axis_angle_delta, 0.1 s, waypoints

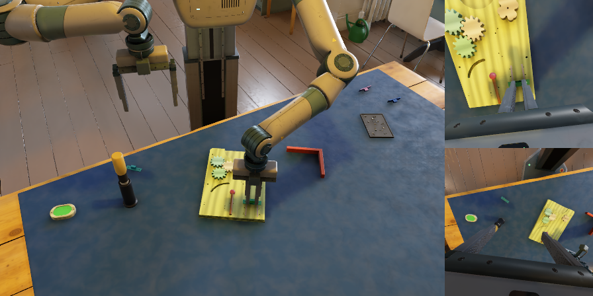R 460 -248 1109, 0 0 -100, 0 100 0, 128. L 609 31 796, -1 0 -100, 25 97 0, 17. Base. Camera 1318 -180 1736, -71 11 -69, 16 99 0

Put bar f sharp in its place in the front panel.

right position: 0.0 0.0 0.0; rotation: -0.95 -0.06 -0.30 0.2
left position: 0.0 0.0 -0.1; rotation: -0.38 -0.41 -0.83 0.4; gripper: 0.0
base: 0.0 0.0 0.0
